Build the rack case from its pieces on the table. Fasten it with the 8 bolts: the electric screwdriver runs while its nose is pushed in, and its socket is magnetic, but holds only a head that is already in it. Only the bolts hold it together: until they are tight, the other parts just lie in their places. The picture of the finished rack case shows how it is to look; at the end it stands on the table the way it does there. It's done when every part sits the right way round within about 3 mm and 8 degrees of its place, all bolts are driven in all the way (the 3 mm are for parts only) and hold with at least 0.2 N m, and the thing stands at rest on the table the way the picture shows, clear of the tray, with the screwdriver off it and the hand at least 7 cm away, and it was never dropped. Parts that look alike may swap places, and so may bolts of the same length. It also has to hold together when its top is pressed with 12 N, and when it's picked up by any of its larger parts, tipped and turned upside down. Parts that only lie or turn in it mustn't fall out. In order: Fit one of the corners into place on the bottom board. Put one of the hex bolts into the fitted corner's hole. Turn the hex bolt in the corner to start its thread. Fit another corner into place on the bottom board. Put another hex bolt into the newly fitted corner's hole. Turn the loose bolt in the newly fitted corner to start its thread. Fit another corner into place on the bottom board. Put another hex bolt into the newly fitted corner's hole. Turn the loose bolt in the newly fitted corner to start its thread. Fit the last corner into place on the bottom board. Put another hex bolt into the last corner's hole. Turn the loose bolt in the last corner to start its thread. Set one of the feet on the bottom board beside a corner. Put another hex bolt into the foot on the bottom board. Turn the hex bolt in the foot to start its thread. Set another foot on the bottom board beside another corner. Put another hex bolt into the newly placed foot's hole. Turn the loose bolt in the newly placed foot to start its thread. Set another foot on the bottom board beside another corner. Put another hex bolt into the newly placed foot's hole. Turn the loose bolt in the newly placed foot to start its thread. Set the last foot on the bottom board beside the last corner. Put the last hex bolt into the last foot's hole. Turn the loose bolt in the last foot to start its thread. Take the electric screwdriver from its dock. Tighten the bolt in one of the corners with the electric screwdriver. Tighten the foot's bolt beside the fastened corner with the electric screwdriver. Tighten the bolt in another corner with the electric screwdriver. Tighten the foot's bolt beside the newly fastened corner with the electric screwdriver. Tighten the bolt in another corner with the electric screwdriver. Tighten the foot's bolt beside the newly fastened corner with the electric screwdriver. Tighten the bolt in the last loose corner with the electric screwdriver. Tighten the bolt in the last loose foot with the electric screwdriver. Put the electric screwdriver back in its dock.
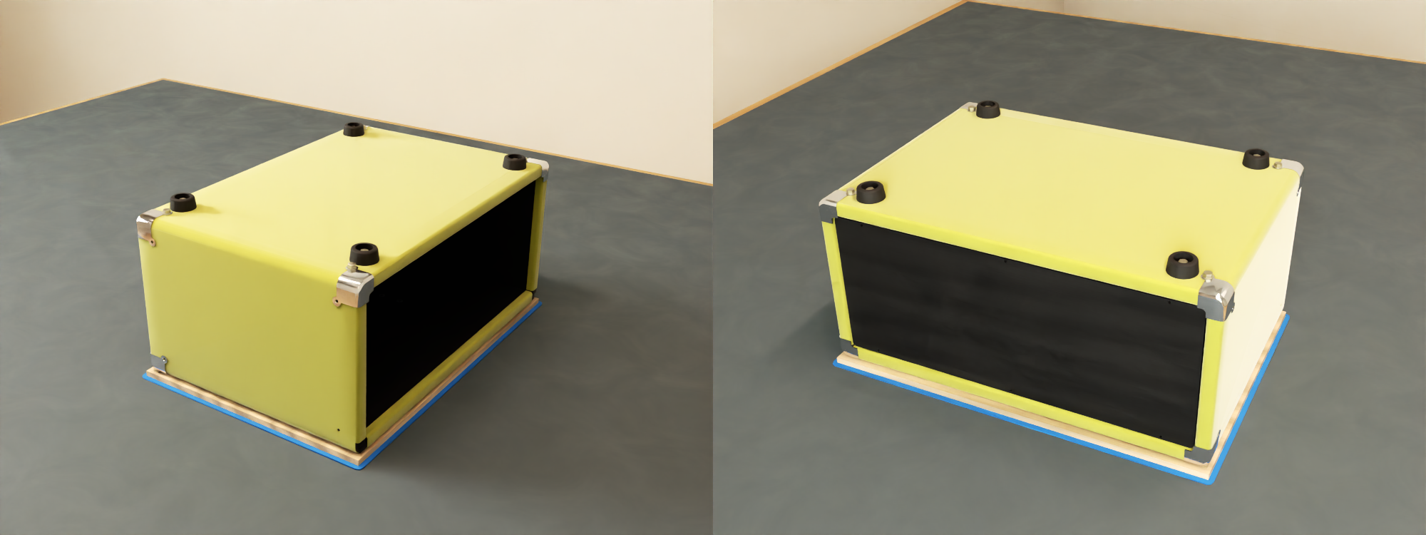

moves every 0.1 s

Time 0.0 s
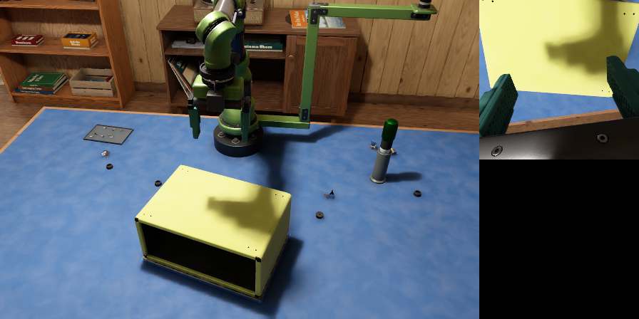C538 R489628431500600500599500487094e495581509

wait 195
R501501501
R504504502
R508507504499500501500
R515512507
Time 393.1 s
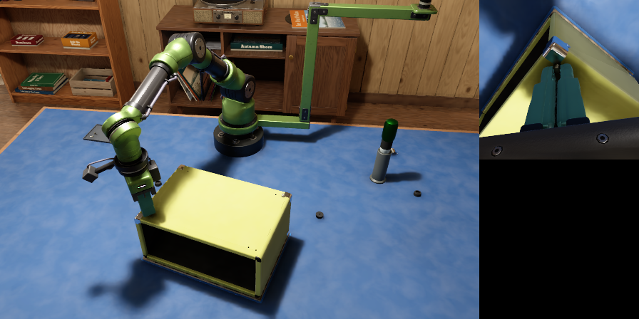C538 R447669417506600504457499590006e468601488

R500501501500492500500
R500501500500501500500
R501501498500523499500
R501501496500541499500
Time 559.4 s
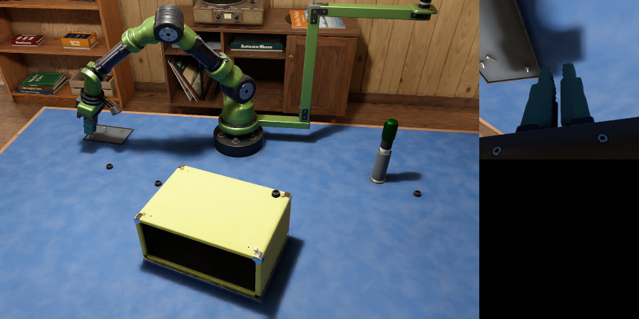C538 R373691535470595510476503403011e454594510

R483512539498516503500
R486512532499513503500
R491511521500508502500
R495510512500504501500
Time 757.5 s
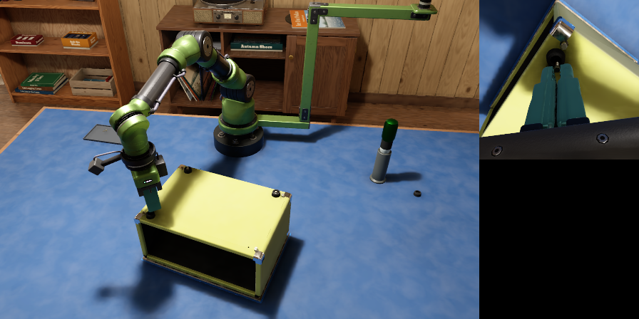C538 R451664416505600504461498592006e472600487

R499501499
R500502500
R500503500
R500502500
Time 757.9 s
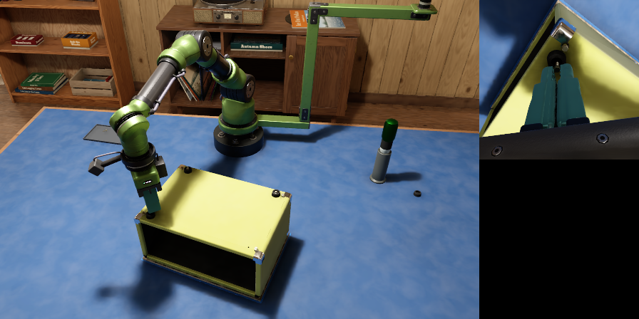C538 R451665416505600503461499592006e472600487

R500502500
R500503500
R500503500
R500502500
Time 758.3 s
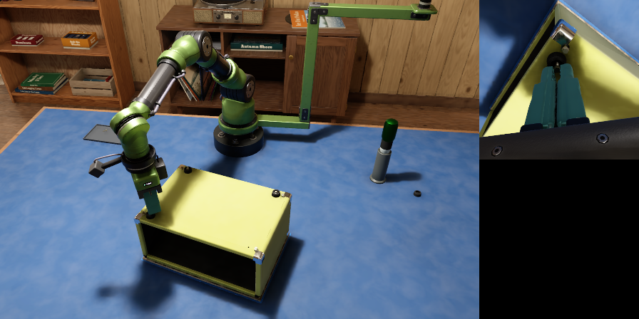C538 R451666416505600503461499592006e472600487

R500502500
R500503500
hold
hold
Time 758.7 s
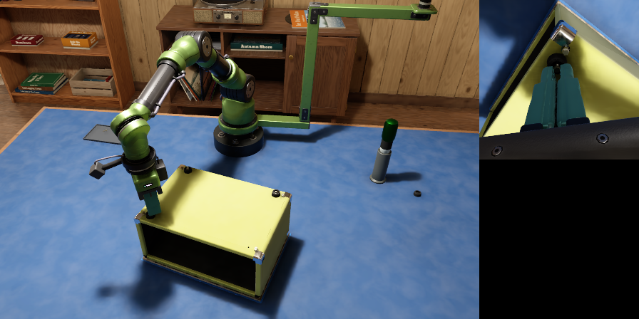C538 R451667416505600504461499592006e472600487

hold
hold
hold
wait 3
R500500500501500501500
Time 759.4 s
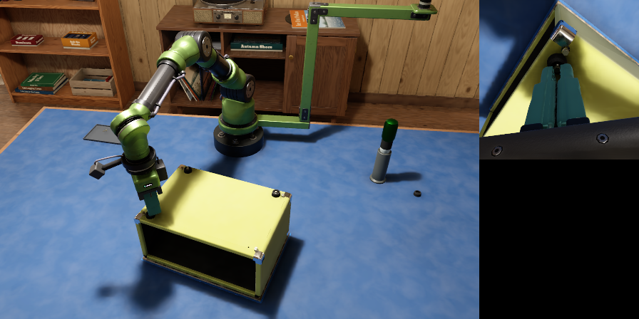C538 R451667416505600503461499592006e472600487

hold
hold
hold
hold
hold
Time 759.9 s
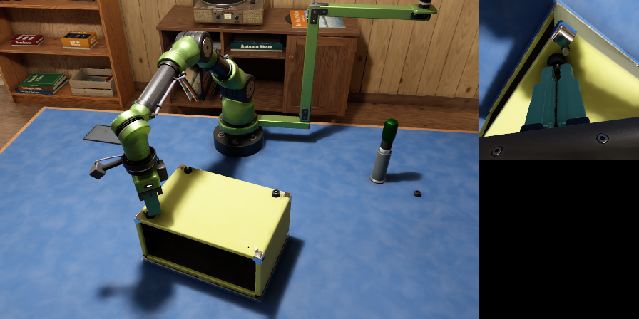C538 R451667416504600504461498592006e472600487

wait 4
R500500500501500501500
R500499500
hold
R500500500
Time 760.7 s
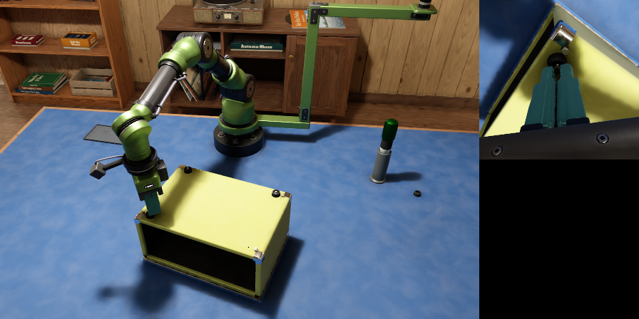C538 R451667416503600505461496592006e472600486

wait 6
R500500500500500500515
R500500500500500500506
hold
hold
hold
hold
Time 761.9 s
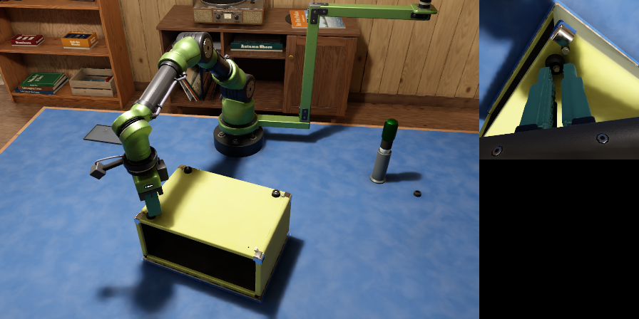C538 R451667416503600505461496592012e472600486

hold
R500498500
R500495499
R500493499
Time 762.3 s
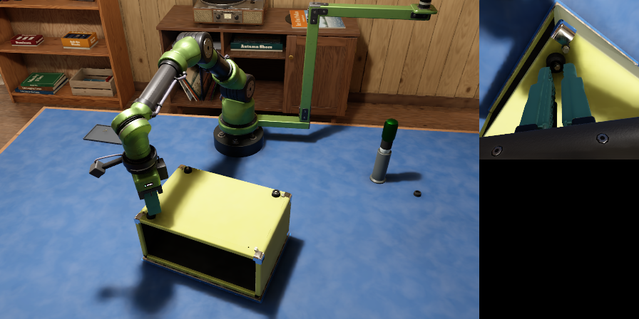C538 R451666415503600505461496592012e473600486

R501492500500500500508
R501488500
R502486500
R501491500
